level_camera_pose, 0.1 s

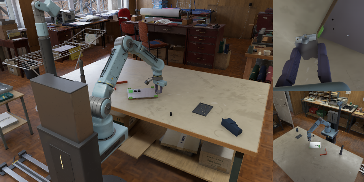R 138 712 1459, 1 100 0, -69 0 72, 32. Base. Camera 1543, -1 44 90, 100 2 0
R534678615501600500431500572032 B500500500

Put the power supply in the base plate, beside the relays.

R529678622501600500442500581022
